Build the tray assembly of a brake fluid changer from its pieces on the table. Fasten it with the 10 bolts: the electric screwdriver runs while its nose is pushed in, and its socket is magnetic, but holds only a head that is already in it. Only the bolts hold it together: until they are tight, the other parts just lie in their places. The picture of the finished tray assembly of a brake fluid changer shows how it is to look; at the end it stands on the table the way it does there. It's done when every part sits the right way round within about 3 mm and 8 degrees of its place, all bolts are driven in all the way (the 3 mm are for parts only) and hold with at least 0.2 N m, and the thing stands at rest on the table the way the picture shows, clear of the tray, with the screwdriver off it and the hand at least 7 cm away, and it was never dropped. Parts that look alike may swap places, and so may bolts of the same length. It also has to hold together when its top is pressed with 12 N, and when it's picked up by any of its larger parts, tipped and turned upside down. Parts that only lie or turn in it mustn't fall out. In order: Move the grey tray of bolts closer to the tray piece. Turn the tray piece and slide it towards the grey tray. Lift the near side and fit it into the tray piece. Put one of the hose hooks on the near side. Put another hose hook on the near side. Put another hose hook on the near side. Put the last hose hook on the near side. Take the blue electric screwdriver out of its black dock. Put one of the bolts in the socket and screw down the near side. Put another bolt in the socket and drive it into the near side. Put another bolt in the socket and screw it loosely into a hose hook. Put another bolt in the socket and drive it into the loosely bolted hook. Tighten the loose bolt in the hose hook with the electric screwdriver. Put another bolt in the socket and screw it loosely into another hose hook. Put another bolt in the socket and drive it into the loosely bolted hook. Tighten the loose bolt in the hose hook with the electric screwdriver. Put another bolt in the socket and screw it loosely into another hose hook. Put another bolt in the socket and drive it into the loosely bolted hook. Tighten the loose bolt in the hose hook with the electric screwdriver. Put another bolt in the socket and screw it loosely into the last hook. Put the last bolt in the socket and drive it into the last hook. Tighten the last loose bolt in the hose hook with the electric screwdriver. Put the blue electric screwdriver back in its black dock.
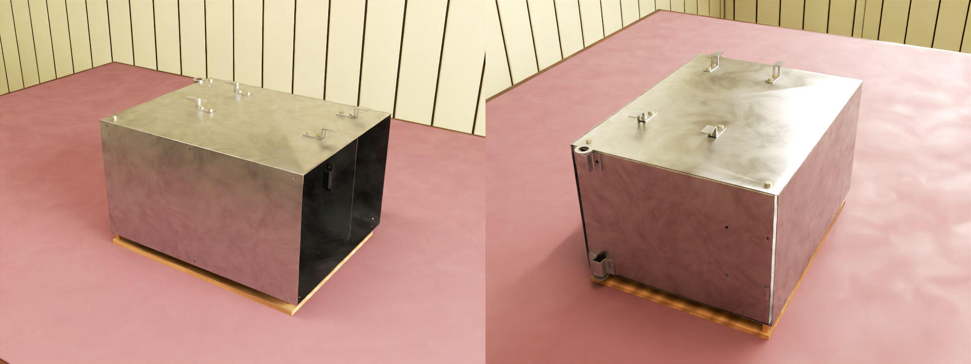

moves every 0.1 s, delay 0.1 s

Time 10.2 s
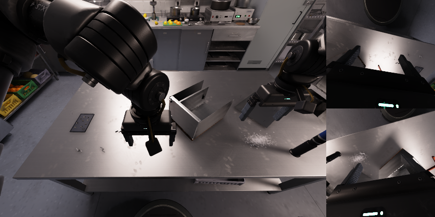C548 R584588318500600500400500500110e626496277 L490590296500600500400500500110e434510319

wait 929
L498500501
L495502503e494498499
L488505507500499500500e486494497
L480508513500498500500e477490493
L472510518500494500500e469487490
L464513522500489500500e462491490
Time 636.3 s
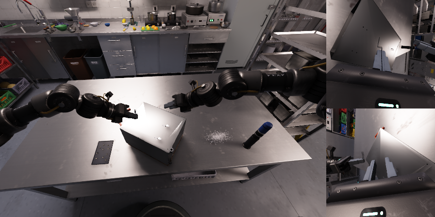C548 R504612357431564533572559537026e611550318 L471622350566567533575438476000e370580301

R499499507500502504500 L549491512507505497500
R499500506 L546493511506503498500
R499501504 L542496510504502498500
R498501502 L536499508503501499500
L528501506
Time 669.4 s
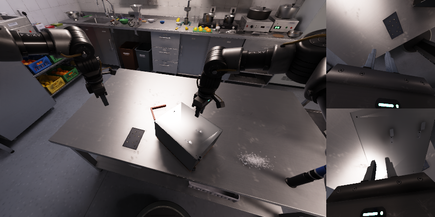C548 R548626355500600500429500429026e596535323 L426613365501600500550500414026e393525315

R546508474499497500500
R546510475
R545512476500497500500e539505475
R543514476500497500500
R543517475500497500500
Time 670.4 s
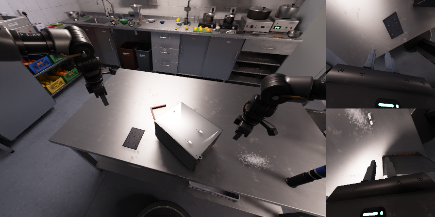C548 R593641330500600500437500422026e636545297 L426613365501600500550500414026e393525315

R532535481500498500500
R528539484500498500500
R524542487500498500500
R519542490
R514539493501499500500
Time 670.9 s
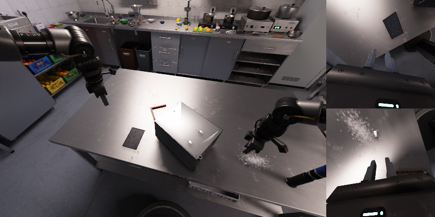C548 R609662320500600499440499420026e645558285 L426613365501600500550500414026e393525315

R509534494
R505525497
R502516498
R500509499
R500505500
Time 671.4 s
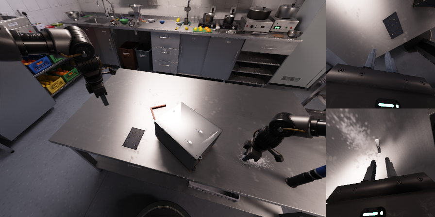C548 R612675318500600500441499419026e644564285 L426613365501600500550500414026e393525315

R500503500
hold
hold
hold
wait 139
R501502500
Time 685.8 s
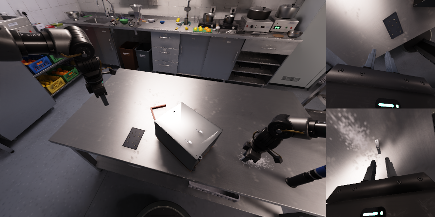C548 R613676318500600500441500419026e644565285 L426613365501600500550500414026e393525315

R501506499
R502512499500501499500
R503517499500502499500
R503519499
R502517499e498514498
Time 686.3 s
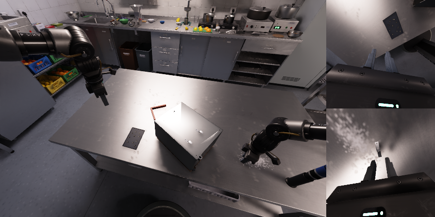C548 R614683318500600500439500421026e643569286 L426613365501600500550500414026e393525315

R501513499
R501510499
R500506500
R500503500
hold
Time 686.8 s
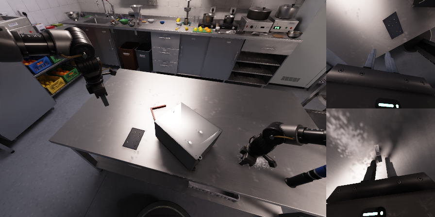C548 R614688318500600500439500420026e642573286 L426614365501600500550500414026e393525316

hold
R500500500500501500474
hold
R500500500500500500500
hold
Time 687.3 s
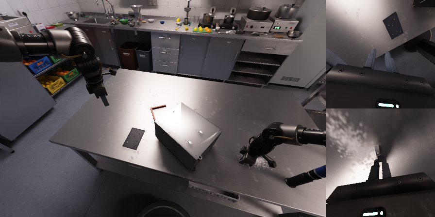C548 R614688318500600500439500421009e642573286 L426614365501600500550500414026e393525316

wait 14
R500498500
R499494500 L503498499
R498488500 L506497499500499499500
R496479501500499501500 L511496498500498497500
R493469502501496503500 L515496496501496495500
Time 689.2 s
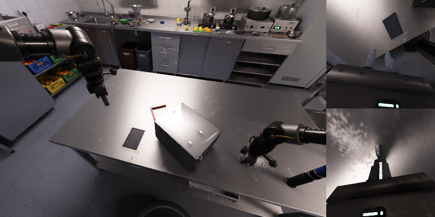C548 R613685318500600500439500421009e643571285 L428613364501600500551499414026e393525315

R488460504501493505500 L520495494501493492500
R483455505502490507500 L523496494501491489500
R478453506503487510500 L525497494501489486500
R474455507505483513500 L526499495501487483500
R470458508507481515500 L525499496501487482500
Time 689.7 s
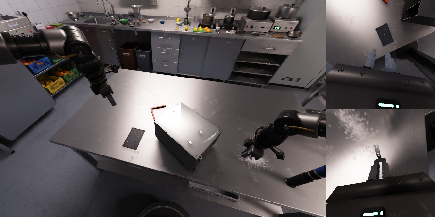C548 R606664320488599503453497412009e648561278 L439611362519598503562491422026e386529313

R467459510508479516500 L524500496500487482500
R464461511510478516500 L523500496499487482500
R462463512512477517500 L522500496498486481500
R460465512514477517500 L520500497498487481500
R460467512516478517500e503496494 L519500497497488480500
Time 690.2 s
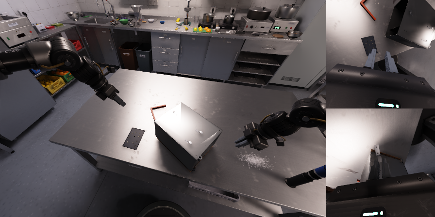C548 R588644325459591510489506401009e651557273 L451611360547588510572468439026e375540308

R459469511518479517500 L519500497496488480500e482527488
R458470512519480517500e501501499 L519500497495489480500
R457471512521480517500 L520498498495489480500e486524489
R457475512522481516500 L519501497494490480500
R457475513523483516500 L519497498494491480500
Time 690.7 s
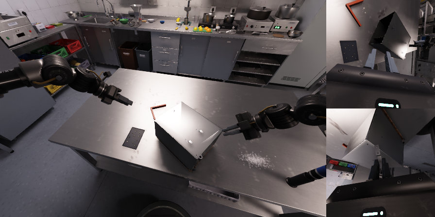C548 R567627331431571516519539410009e651555273 L461608359571569515567440457026e367551302

R456477512524485515500 L519500497493492480500
R455478513525487515500 L518499497493492480500
R454479514526488515500 L519499497492493479500
R452481515527490515500 L519499497492493479500
R452482515526492514500 L519499497491494480500
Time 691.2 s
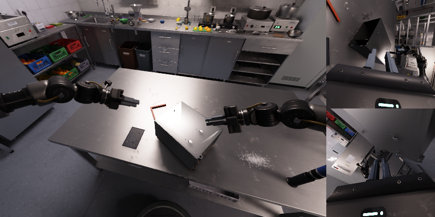C548 R547616337413545520524574438009e648561279 L470608357587546519549417473026e365564299

R451483514525493514500e478522529 L520499497491495480500
R451485514525495513500 L521498498491496480500
R450488514523497512500 L523499498492497480500
R451491514520498510500 L523499498492498482500
R453494514517499508500 L523499498493498485500
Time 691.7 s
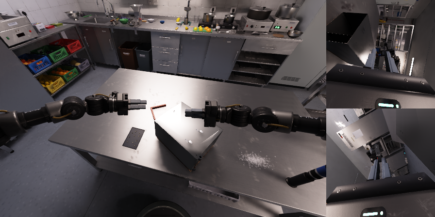C548 R522608344404515522510597479009e637573293 L480608356596517521520402490026e368580298

R457498513513500506500e466521525 L520499499494499488500
R462501510508500505500 L518500499496499491500
R468503508504500503500 L513500499498500494500
R477505505502501501500 L509501499
R484503504 L506500500500500499500
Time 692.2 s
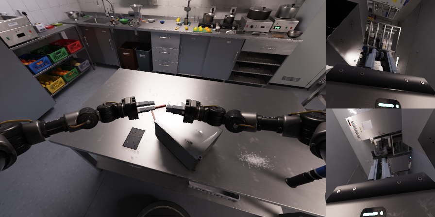C548 R502608350402500522500600499009e621584305 L490609355598500522500400500026e374591299

R491502503 L504500500
R495501501 L503500500
R498500500
R499500500
hold
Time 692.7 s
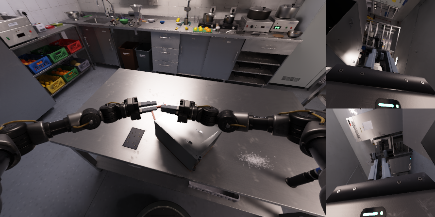C548 R497609351403500523500600500009e617586307 L492609356598499522499400500026e376592300

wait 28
B500500499
R503500500 L504499500 B500500490
R511500500500502500500 L512499500500502500500 B500500476
R523500500500505500500 L524500501500505500500 B500500460
R532500499500506500500e522495485 L533500500500507500500 B500500447
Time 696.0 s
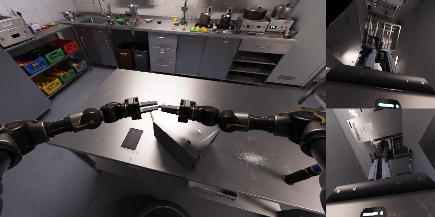C548 R499609352403500524501600500009e619586307 L494609356598499521499400500026e378593301

R534500499500506500500 L535500500500507501500 B500500436
R528500498500505501500 L530500499500505501500 B500500431
R518499497500504501500 L520499498500504500500 B500500430
R509500497 L509500498 B500500433
R500499499 L499500499500500500500 B500500439
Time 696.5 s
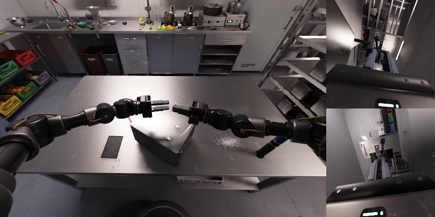C548 R512608351406500533500600500009e630584295 L508608355599499511499400500026e391593311

R492500501500499500500 L491500500500498500500 B500500449
R483500502500497500500 L483500501500496500500 B500500463
R474499502500495499500 L473500501500495500500e479496488 B500500479
R467499501500494499500 L466500500500494500500
R467499500500494499500 L465500500500493500500
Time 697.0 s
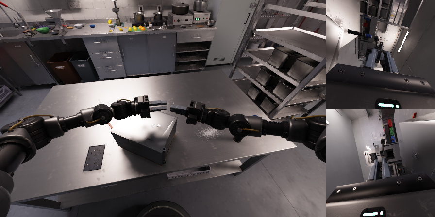C548 R506608351404500530500600500009e624585302 L502608356599500515500400500026e383593306

R475500500500495500500e481500515 L474500500500495500500
R487500500500497500500 L487499499500497500500
R496500500 L496499499
hold
hold
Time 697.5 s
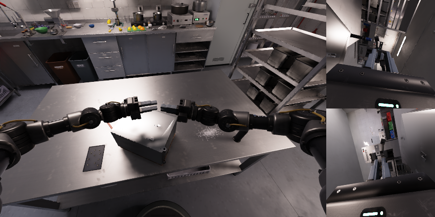C548 R496608352403500523500600500009e617585308 L492608356597500522500400500026e375592300

R499500500
hold
hold
hold
hold
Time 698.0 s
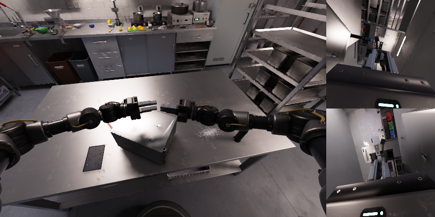C548 R496608352403500523500600500009e617585308 L492608356597500522500400500026e376592300

hold
hold
hold
hold
hold
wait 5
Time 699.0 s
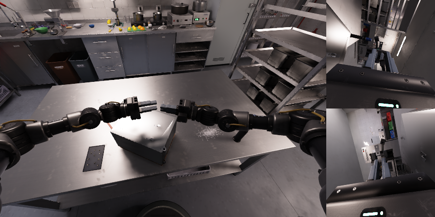C548 R496608352403500523500600500009e617585308 L492608356597500522500400500026e376592300

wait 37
L502500501
L505500502
L510501503
L513501504
L514501505
L513500504
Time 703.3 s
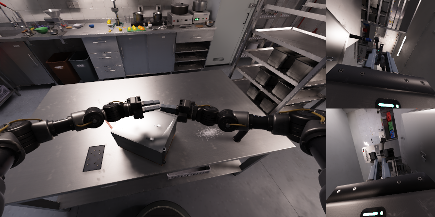C548 R496608352403500523500600500009e617585308 L496608357597500522500400500026e380593302

L510500502
L506500501
hold
hold
L500500500500500500474
hold
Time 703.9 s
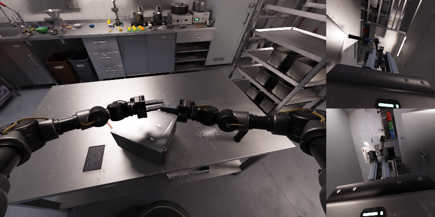C548 R496608352403500523500600500009e617585308 L499608358597500522500400500026e382594304

hold
hold
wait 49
R500499500500500500517
hold
hold
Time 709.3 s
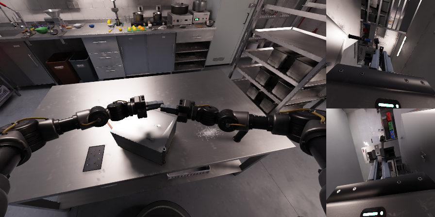C548 R496608352403501523501600500009e617585308 L499608358597500522500400500009e382594304

hold
hold
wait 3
R502500499
R507500498
R513500497 L499500499
